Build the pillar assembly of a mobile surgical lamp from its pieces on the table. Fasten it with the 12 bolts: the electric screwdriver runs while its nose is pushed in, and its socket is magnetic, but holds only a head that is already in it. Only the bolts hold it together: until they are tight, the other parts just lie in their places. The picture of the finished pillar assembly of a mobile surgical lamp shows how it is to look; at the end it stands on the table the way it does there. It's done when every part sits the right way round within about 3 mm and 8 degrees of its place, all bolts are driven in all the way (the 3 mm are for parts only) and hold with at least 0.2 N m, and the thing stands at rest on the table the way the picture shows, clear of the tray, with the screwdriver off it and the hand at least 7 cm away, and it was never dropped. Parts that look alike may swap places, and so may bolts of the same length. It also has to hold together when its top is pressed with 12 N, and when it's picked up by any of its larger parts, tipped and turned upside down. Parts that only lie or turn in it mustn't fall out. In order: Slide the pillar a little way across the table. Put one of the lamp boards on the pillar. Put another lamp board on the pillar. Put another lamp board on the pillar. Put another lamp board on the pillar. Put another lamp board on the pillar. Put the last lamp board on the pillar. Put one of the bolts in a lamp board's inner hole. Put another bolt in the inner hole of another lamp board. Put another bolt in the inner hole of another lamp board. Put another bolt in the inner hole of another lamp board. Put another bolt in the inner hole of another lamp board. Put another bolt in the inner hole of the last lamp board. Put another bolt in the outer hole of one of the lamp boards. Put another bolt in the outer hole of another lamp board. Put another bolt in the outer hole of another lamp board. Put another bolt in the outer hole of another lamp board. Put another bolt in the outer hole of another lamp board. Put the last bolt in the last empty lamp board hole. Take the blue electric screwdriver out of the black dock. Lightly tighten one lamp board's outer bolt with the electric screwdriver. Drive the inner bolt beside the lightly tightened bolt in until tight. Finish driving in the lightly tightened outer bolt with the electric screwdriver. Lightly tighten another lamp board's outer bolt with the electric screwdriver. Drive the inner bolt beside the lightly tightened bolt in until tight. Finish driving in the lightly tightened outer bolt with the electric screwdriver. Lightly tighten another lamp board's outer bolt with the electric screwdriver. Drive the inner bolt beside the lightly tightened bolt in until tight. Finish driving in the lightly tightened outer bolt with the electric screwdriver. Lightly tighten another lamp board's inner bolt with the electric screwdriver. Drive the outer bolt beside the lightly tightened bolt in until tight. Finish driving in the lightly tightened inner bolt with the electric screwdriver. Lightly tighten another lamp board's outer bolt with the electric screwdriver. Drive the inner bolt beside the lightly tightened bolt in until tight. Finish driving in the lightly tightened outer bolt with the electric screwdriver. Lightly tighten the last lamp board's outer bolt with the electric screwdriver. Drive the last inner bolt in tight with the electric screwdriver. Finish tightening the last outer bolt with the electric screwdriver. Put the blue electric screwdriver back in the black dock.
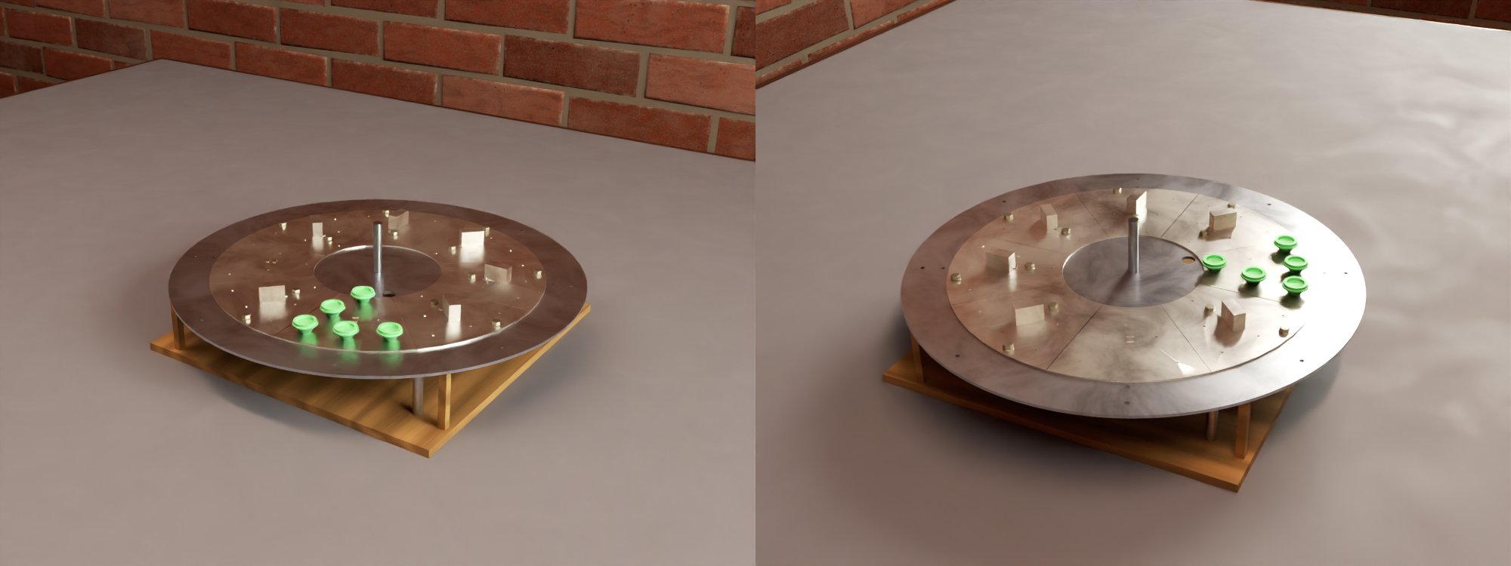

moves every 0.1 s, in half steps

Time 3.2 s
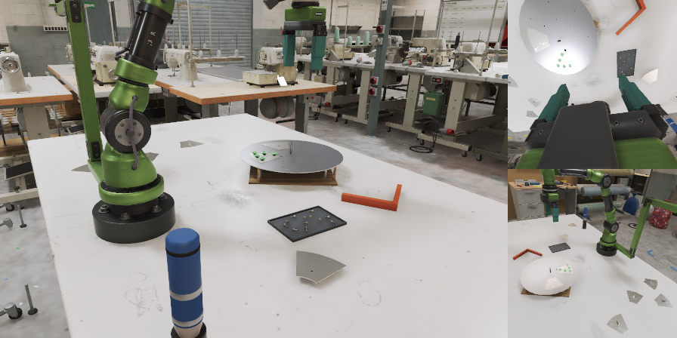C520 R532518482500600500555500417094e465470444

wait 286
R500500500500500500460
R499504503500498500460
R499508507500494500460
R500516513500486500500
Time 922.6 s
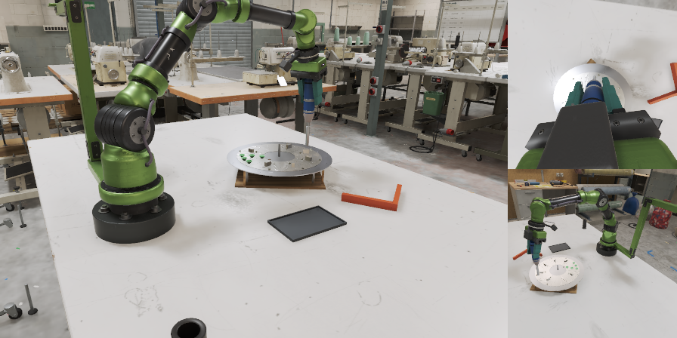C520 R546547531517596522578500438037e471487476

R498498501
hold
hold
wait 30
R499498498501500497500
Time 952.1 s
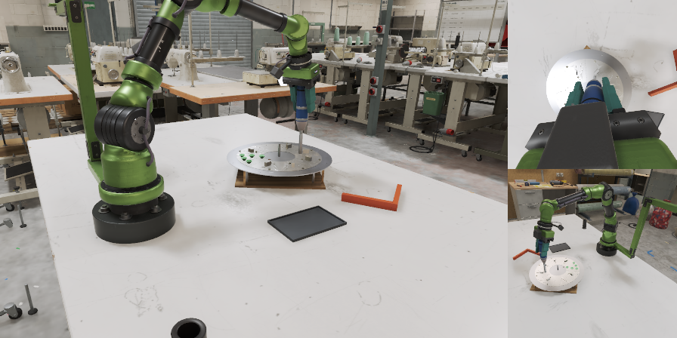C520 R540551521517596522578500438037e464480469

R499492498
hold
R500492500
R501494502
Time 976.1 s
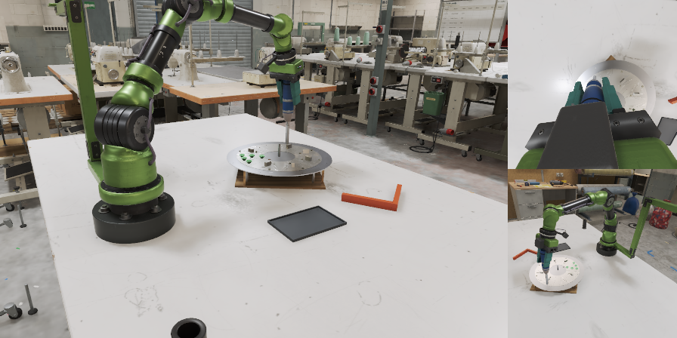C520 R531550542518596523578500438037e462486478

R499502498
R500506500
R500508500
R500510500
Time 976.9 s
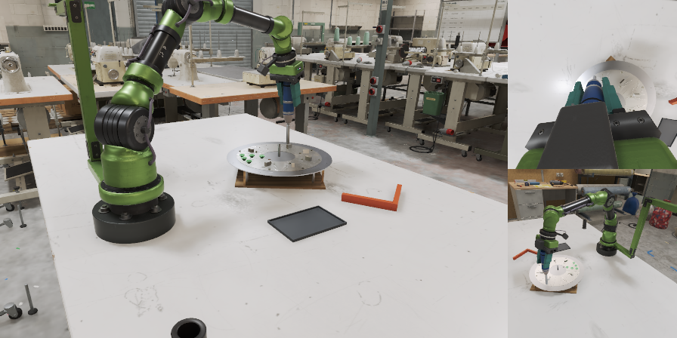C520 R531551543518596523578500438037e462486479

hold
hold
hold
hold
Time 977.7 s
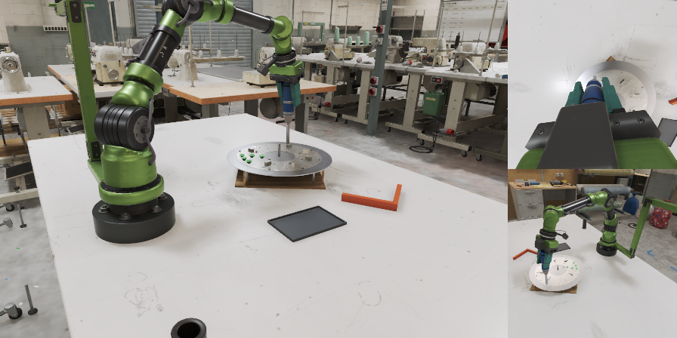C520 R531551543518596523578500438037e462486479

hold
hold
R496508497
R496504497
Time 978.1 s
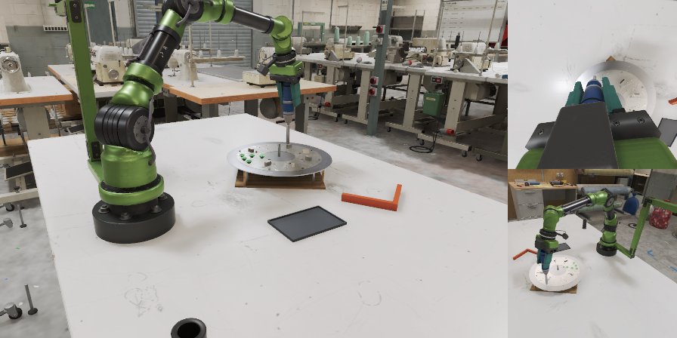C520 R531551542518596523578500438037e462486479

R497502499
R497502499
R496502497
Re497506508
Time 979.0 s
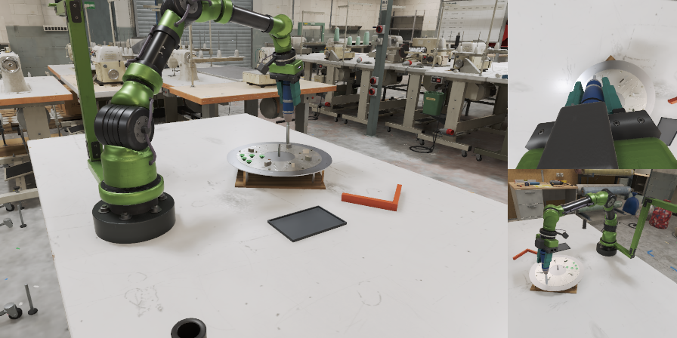C520 R531550542518596523578500438037e462486479

hold
hold
hold
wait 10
R497500499
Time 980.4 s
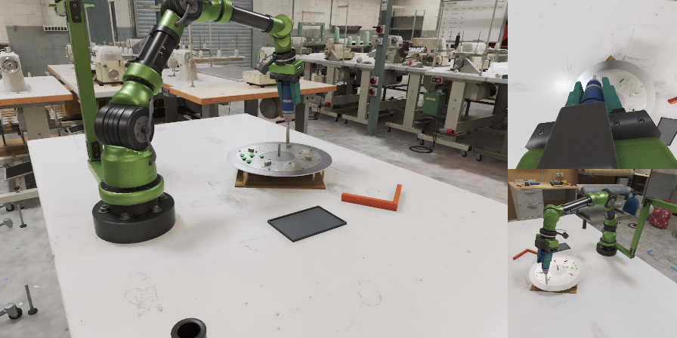C520 R531550542518596523578500438037e462486479

R497498499
hold
R499498498
hold
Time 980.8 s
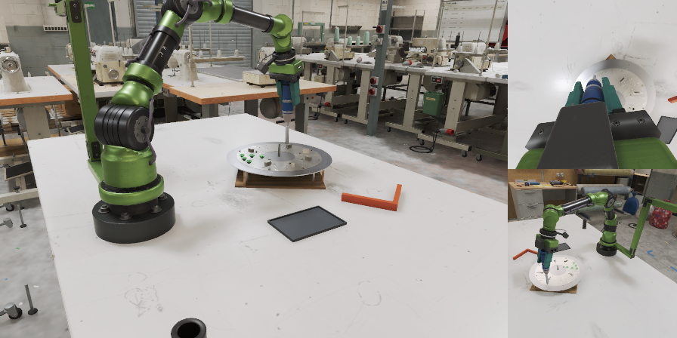C520 R531550542517596522578500438037e462486479

R503496501
hold
R500496504
R499496503
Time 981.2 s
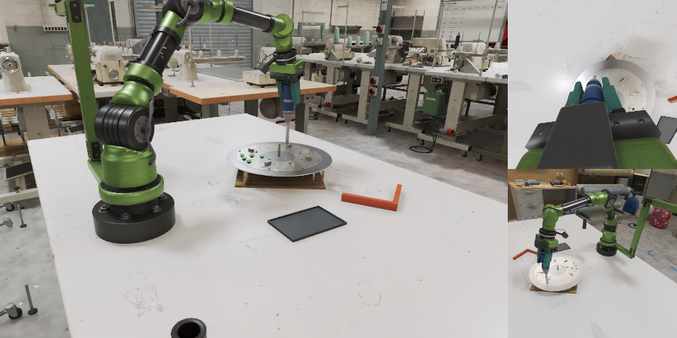C520 R531550543517596521578500438037e462487480

R496498500
R499498498
hold
hold
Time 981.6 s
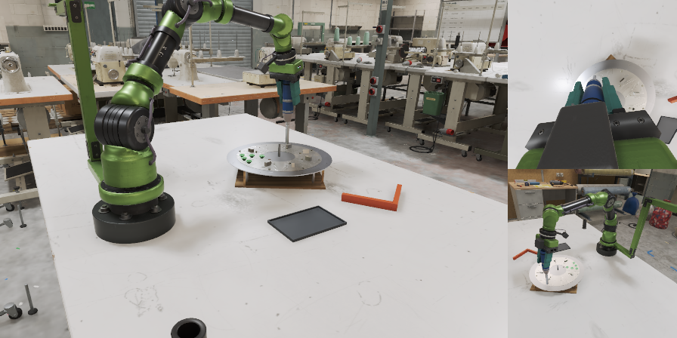C520 R531550542517596522578500438037e462487480

hold
hold
R500500500
hold
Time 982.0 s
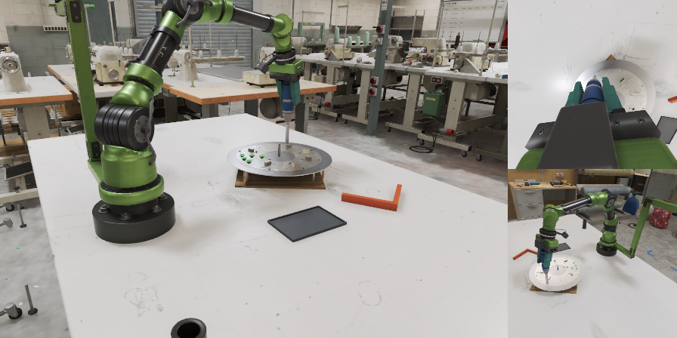C520 R531550543517596522578500438037e462487480

hold
hold
hold
hold
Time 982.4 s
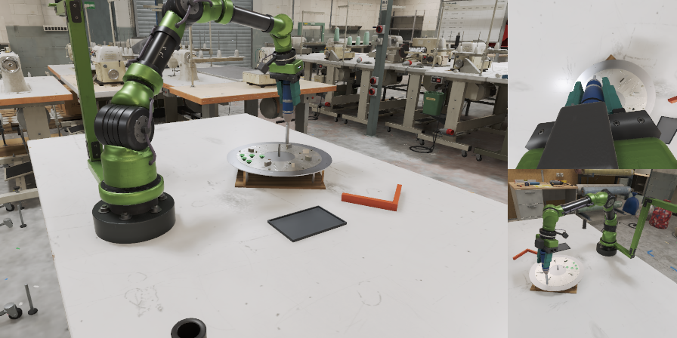C520 R531550543517596522578500438037e462487480

hold
hold
hold
hold
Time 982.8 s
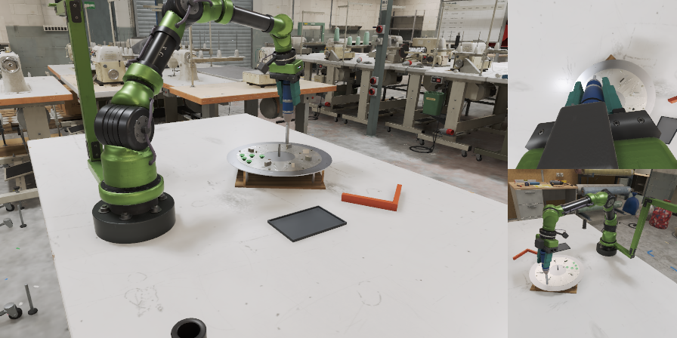C520 R531550543517596522578500438037e462487480

hold
hold
hold
hold
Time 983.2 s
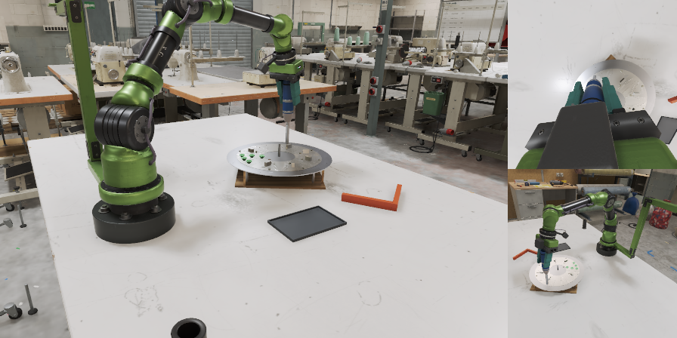C520 R531550543517596522578500438037e462487480

hold
hold
R500500500
R500502500
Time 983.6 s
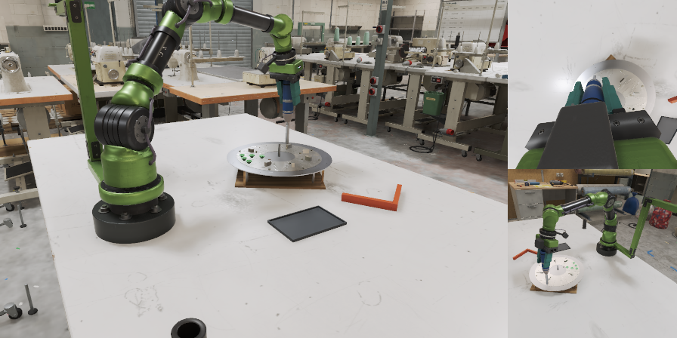C520 R531550543517596522578500438037e462487480

R500506500
R500510500
R500512500
R500512500
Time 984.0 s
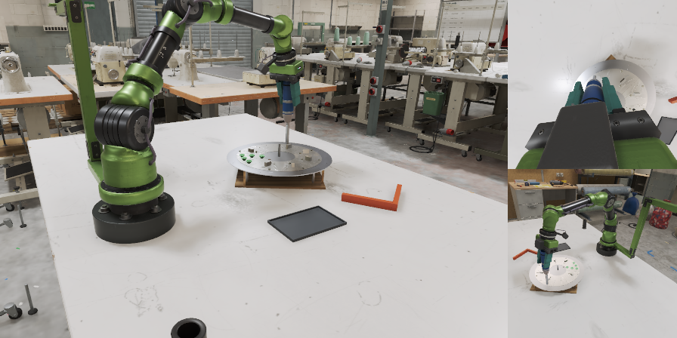C520 R531551542517596522578500438037e462487480

R500512500
hold
hold
R499510498
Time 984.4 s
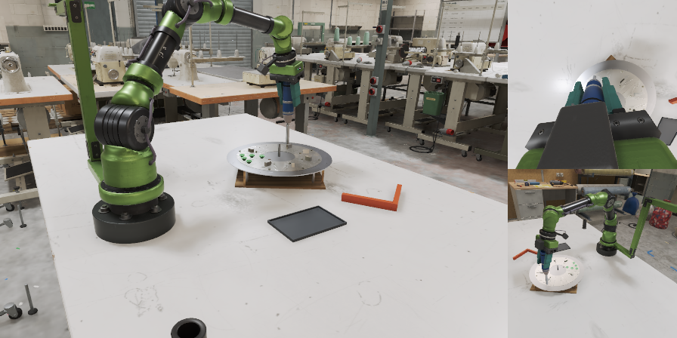C520 R531551543518596522578500438037e462487480

hold
hold
hold
hold
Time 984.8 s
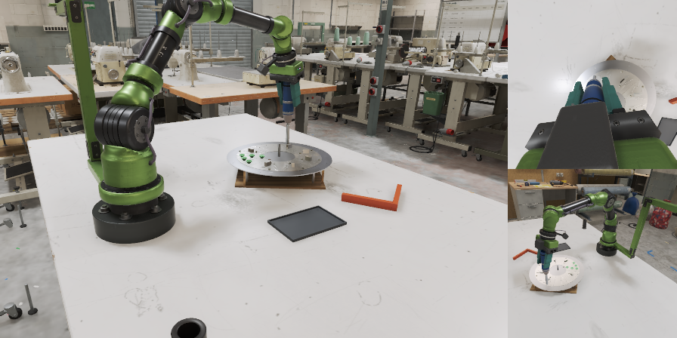C520 R531551542518596522578500438037e462487480

hold
hold
hold
hold
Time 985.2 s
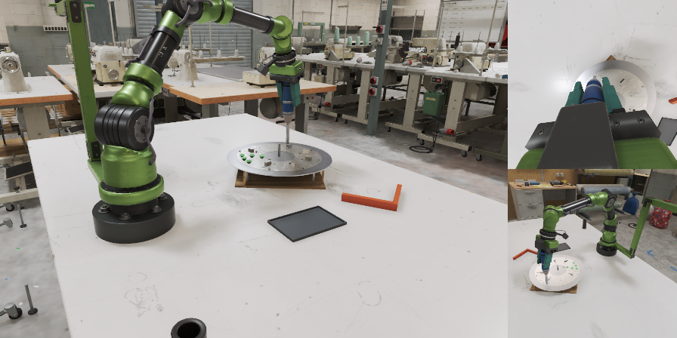C520 R531551542518596522578500438037e462487480

R497506499
R497504499
R499502498
R499502498
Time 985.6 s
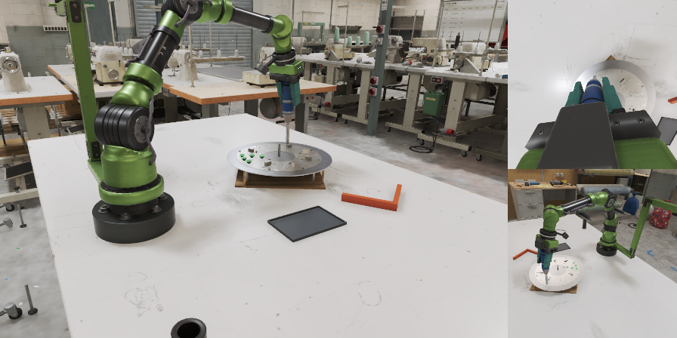C520 R531550542518596522578500438037e462486479

R500502500
hold
hold
hold
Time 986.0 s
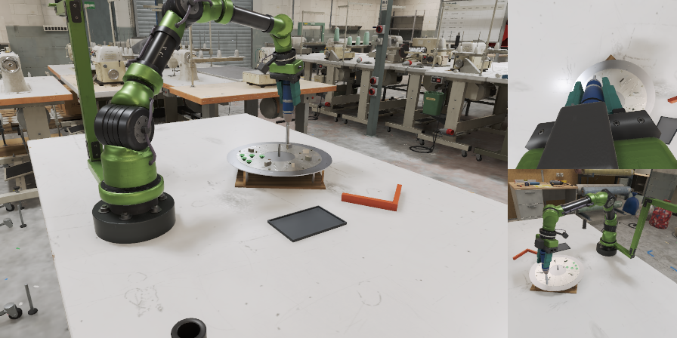C520 R531550542517596522578500438037e462487480

hold
hold
hold
hold
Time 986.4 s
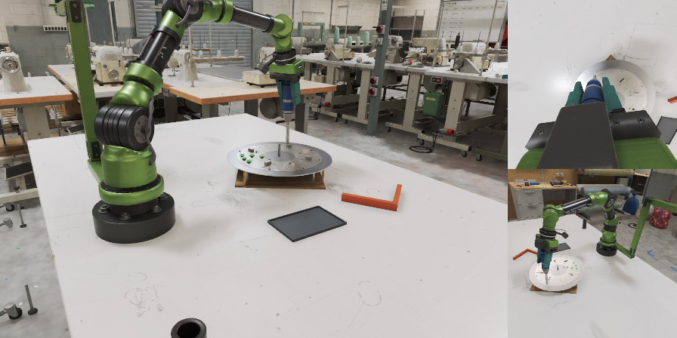C520 R531550542517596522578500438037e462487480

hold
hold
hold
hold
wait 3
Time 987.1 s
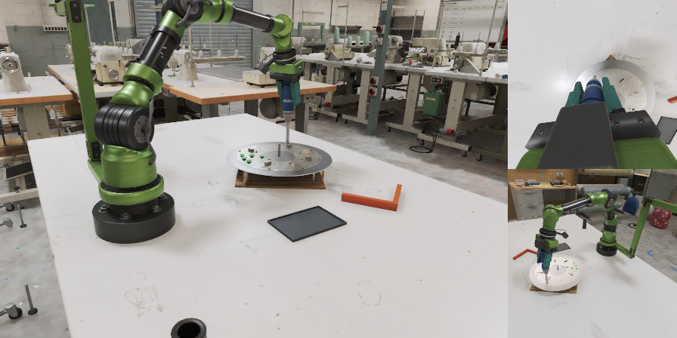C520 R531550542517596522578500438037e462487480

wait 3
R497502499
R497500499
R500498500
R500496500
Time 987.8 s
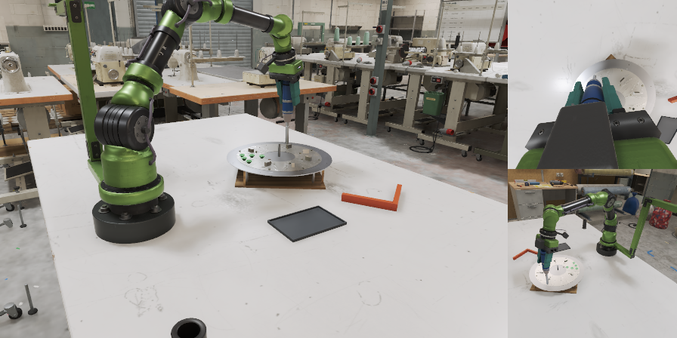C520 R531550542517596521578500438037e462487480

R499496498
R501496497
R503496501
R504496503
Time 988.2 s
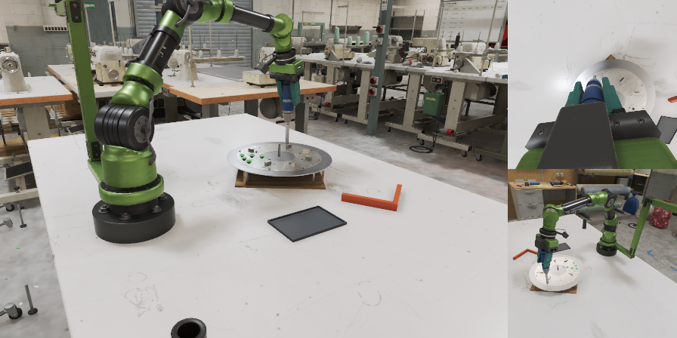C520 R531550542517596522578500438037e462486479

R500498504
hold
R496498500
hold
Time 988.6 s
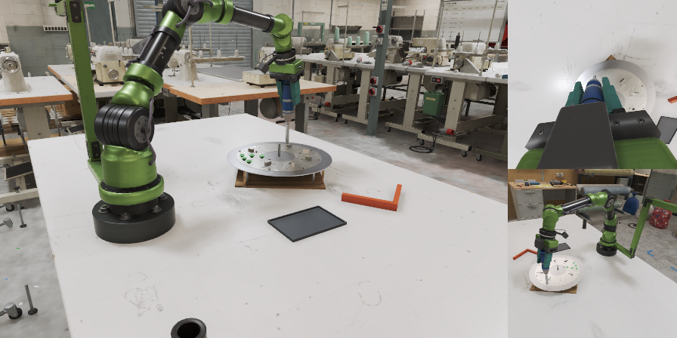C520 R531550543517596521578500438037e462487480

R501496497
hold
R502498499
R498500501
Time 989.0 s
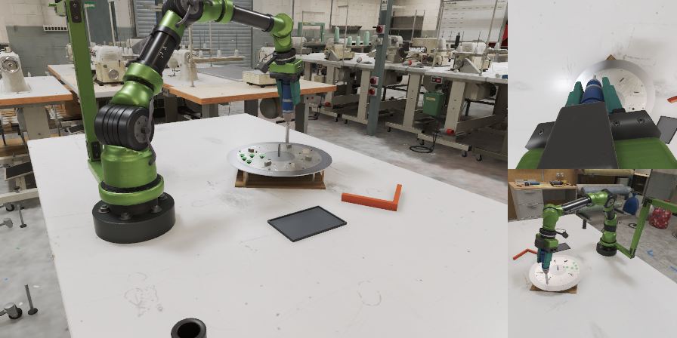C520 R531550542517596522578500438037e462487479

hold
hold
hold
hold
